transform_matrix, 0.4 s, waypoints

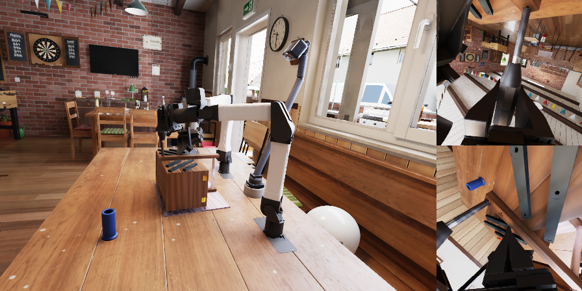R 366 -24 205, 21 63 -75, -50 -59 -64, 0. L 439 -20 305, 73 -65 -21, 66 75 -2, 34. Camera 474 923 483, -28 -93 -24, -96 27 7
right matrix: 0.839 -0.501 0.212 0.366 -0.509 -0.587 0.630 -0.024 -0.191 -0.636 -0.747 0.205; gripper: 0.000
left matrix: -0.165 0.660 0.733 0.439 0.123 0.751 -0.648 -0.020 -0.979 -0.017 -0.205 0.305; gripper: 0.034

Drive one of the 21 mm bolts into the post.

right matrix: 0.835 -0.509 0.209 0.366 -0.512 -0.579 0.635 -0.025 -0.202 -0.637 -0.744 0.205
left matrix: -0.159 0.659 0.735 0.439 0.122 0.752 -0.648 -0.020 -0.980 -0.013 -0.200 0.305; gripper: 0.023
